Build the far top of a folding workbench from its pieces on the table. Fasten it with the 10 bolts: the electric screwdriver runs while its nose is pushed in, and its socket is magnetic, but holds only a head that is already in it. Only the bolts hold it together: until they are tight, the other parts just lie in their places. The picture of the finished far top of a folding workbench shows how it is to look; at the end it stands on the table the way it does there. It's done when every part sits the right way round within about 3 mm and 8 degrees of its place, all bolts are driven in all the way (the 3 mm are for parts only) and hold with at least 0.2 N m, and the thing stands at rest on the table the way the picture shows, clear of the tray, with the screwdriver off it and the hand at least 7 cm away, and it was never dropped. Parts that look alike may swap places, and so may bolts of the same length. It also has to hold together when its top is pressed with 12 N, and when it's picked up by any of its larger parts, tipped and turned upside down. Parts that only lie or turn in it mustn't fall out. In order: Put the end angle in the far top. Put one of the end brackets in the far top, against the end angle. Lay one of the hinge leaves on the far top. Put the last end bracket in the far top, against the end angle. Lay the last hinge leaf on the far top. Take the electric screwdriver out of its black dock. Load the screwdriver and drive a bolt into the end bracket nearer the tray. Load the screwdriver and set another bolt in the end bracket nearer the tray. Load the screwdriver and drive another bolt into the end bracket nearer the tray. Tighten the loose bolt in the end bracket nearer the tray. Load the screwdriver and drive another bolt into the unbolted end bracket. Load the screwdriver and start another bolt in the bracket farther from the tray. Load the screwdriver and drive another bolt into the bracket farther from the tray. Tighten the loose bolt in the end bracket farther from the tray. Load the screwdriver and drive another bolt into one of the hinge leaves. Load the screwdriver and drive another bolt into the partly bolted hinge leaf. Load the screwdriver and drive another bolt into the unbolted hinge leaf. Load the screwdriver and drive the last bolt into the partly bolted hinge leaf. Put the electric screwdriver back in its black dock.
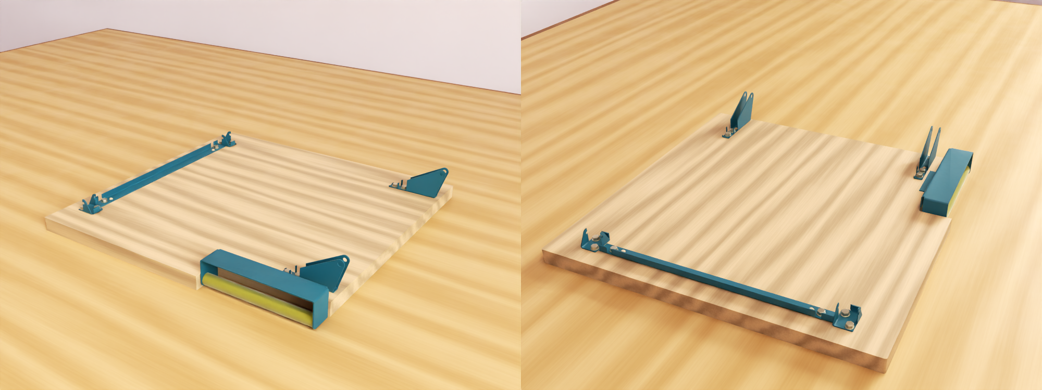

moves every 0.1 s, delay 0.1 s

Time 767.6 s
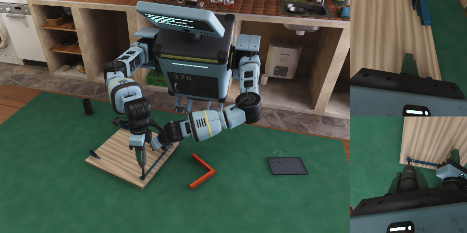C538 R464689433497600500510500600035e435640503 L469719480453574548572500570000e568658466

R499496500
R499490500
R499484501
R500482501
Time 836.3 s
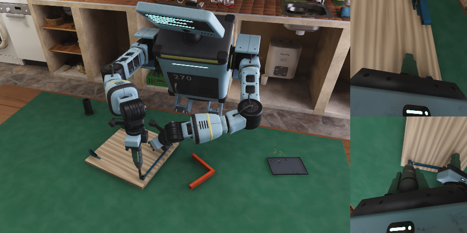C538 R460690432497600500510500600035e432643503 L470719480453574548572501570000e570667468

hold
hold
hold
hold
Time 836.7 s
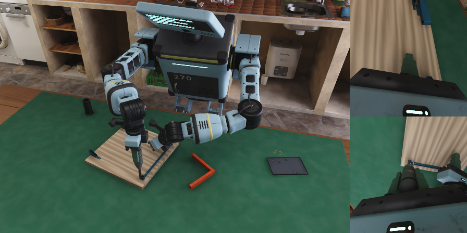C538 R460690432497600500510500600035e432643503 L470719480453574548572501570000e570667468

R500503499
R500502499
R500499499
R500495499
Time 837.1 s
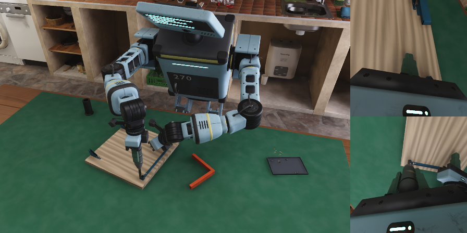C538 R461690432497600500510500600035e433643503 L470719480453574548572501570000e570667468

R500491499 L500504501
R500484499
R500482499
R500486499
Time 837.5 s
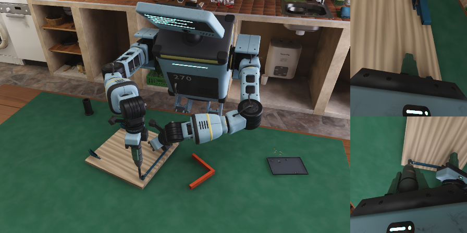C538 R461686432497600500510500600035e434641503 L470719480453574548572501570000e571667468

R499490499
R499493500
R500496501
hold
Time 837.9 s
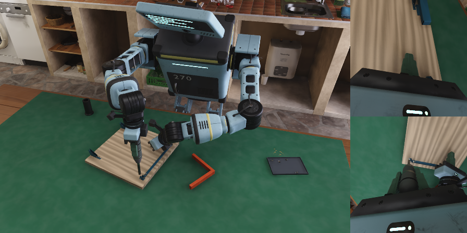C538 R460682432497600500510500600035e434638503 L470719480453574548572501570000e571667468

hold
hold
hold
hold
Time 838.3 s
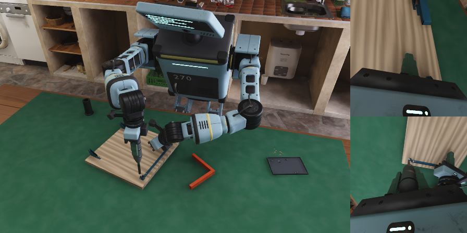C538 R461681432497600500510500600035e434638503 L470719480453574548572501570000e571667468

hold
hold
hold
hold
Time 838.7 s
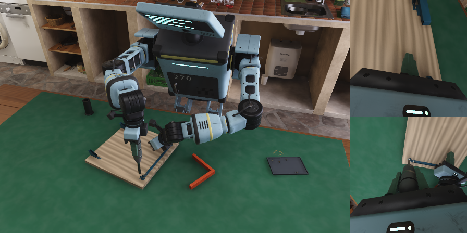C538 R461681432497600500510500600035e434638503 L470719480453574548572501570000e571667468

hold
hold
hold
hold
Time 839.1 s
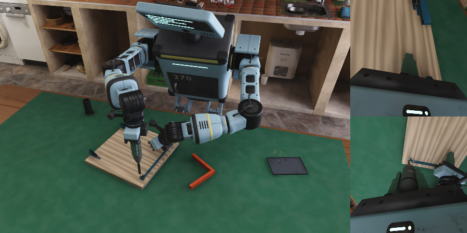C538 R461681432497600500510500600035e434638503 L470719480453574548572501570000e571667468

hold
hold
hold
hold
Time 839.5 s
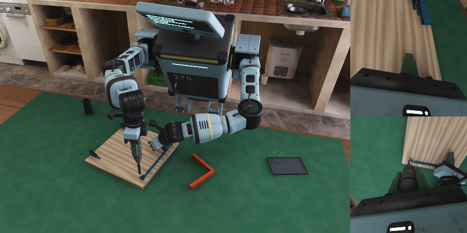C538 R461681432497600500510500600035e434638503 L470719480453574548572501570000e571667468

hold
hold
hold
hold
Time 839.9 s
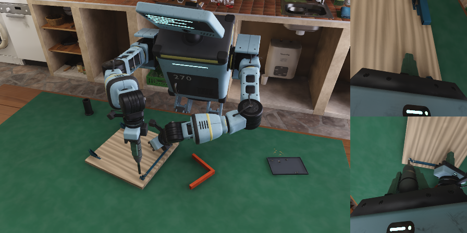C538 R461681432497600500510500600035e434638503 L470719480453574548572501570000e571667468

hold
hold
hold
hold
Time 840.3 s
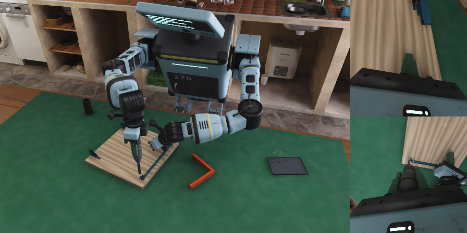C538 R461681432497600500510500600035e434638503 L470719480453574548572501570000e571667468

hold
hold
hold
hold
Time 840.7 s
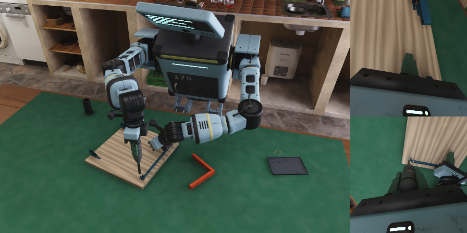C538 R461681432497600500510500600035e434638503 L470719480453574548572501570000e571667468

hold
hold
hold
hold
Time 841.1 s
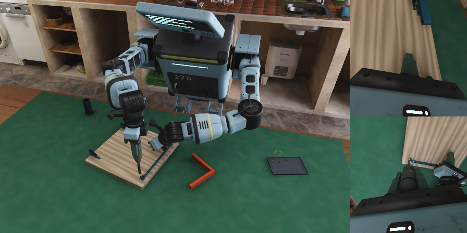C538 R461681432497600500510500600035e434638503 L470719480453574548572501570000e571667468

hold
hold
hold
hold
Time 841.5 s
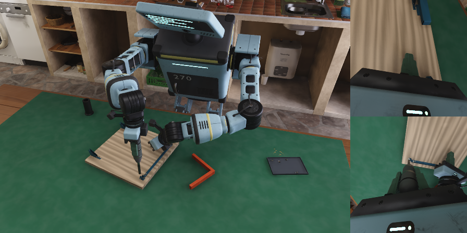C538 R461681432497600500510500600035e434638503 L470719480453574548572501570000e571667468

hold
hold
hold
hold
